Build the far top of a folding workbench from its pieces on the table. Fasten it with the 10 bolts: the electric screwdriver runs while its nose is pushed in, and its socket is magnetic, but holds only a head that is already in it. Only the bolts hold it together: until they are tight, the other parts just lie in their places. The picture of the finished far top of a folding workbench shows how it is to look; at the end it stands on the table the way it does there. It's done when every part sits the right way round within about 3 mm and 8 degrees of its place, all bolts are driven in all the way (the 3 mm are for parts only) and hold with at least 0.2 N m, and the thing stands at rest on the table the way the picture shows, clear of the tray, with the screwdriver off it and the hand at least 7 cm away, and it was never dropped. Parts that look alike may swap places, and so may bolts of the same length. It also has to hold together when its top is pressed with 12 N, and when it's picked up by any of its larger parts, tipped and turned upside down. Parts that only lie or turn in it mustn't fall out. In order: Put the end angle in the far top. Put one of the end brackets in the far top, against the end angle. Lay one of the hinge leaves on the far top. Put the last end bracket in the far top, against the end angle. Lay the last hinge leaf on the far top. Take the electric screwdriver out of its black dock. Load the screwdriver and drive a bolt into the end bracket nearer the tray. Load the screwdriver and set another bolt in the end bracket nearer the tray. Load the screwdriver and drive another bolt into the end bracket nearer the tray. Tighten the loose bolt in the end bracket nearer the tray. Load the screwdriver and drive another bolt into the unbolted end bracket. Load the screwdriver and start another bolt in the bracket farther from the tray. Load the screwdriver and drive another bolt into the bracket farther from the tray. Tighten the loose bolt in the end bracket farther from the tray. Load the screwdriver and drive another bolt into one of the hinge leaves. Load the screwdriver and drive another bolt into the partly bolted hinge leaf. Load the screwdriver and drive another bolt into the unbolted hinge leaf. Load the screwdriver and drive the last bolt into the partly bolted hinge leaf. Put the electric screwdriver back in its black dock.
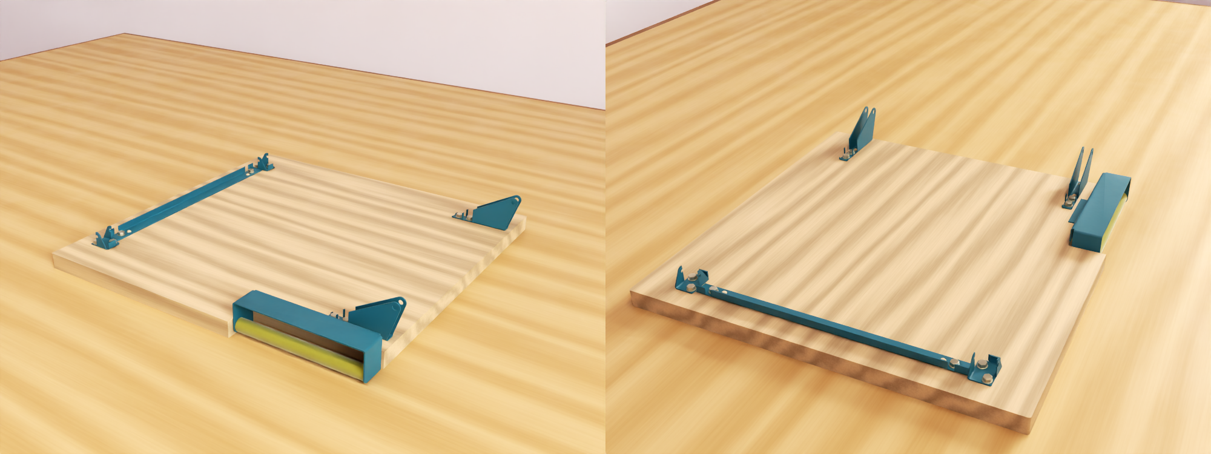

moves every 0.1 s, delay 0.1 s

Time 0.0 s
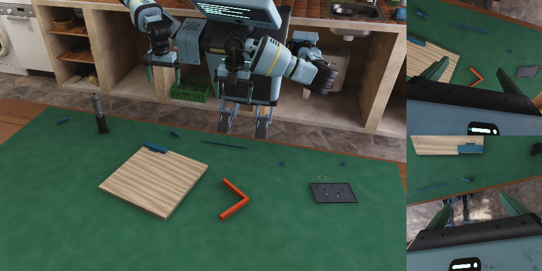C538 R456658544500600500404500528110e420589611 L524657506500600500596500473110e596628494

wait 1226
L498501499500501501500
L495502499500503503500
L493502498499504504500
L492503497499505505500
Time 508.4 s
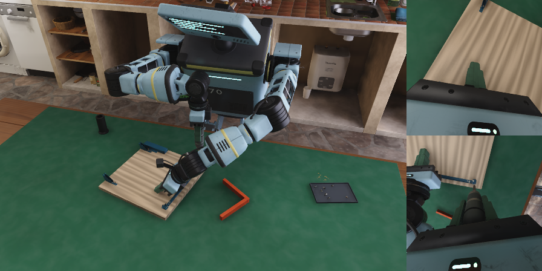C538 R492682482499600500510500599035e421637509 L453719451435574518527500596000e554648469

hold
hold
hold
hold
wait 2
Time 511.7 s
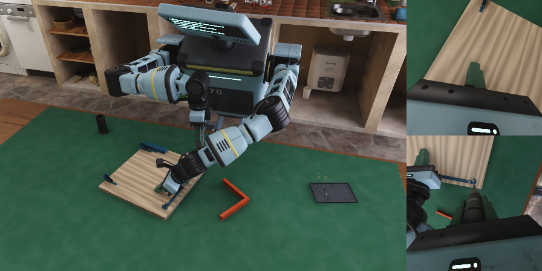C538 R492682482499600500510500599035e421637509 L453719451435574518527500596000e554648469

hold
hold
hold
hold
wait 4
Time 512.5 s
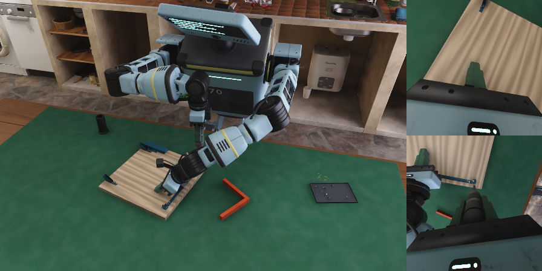C538 R492682482499600500510500599035e421637509 L453719451435574518527500596000e554648469

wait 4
R499500500
R499502501
R500506501
R501508501
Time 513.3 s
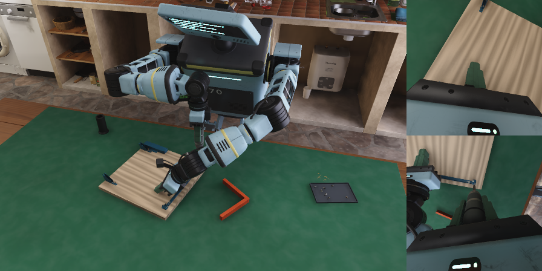C538 R492682482499600500510500599035e421638509 L453719451435574518527500596000e554648469

R501508501
R500508500
R499507500
R499505501
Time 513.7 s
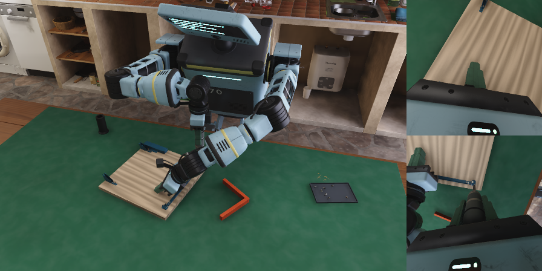C538 R492686483499600500510500599035e421640509 L453719451435574518527500596000e554648469

R499503501
R499502501
hold
hold
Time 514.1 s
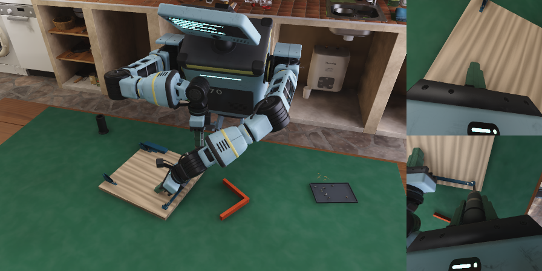C538 R492688483499600499510501599035e420641509 L453719451435574518527500596000e554648469

hold
hold
hold
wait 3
R499500499
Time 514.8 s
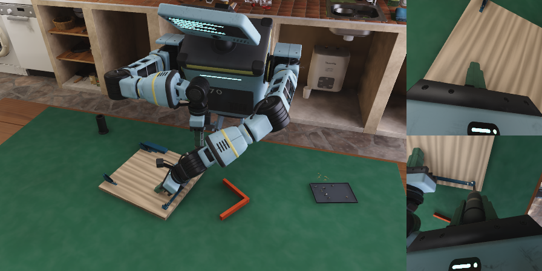C538 R492688483499600499510501599035e420641509 L453719451435574518527500596000e554648469

hold
R499500500
R499500500
R499500499
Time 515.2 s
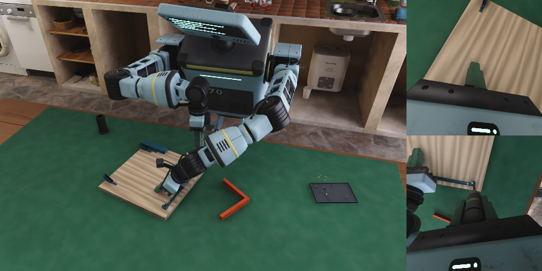C538 R492688483499600500510500599035e420641509 L453719451435574518527500596000e554648469

R500500498
hold
R501501499
R501501500
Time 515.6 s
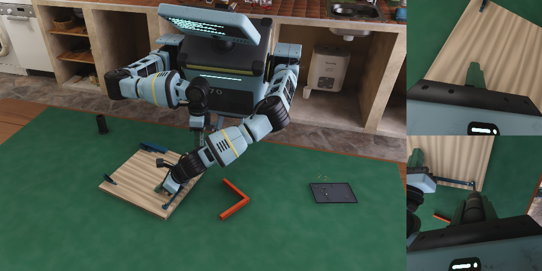C538 R492688483499600500510500599035e420641509 L453719451435574518527500596000e554648469

R500500501
hold
R499499499
R499501498
